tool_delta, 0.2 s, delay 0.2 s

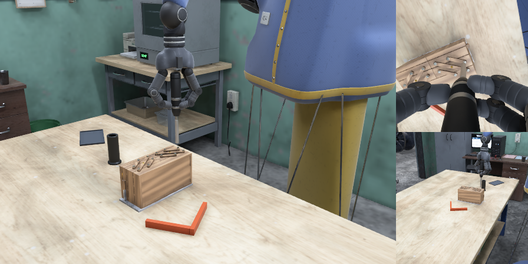R -64 344 1072, 1 100 -9, 93 2 35, 15, tips 0 -23 159, 15 15 158, -15 14 160. Base. Camera 593, 0 37 93, 100 0 0

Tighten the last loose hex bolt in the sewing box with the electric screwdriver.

R500503505500500494485t500512495i500493496m500490495 B500500500
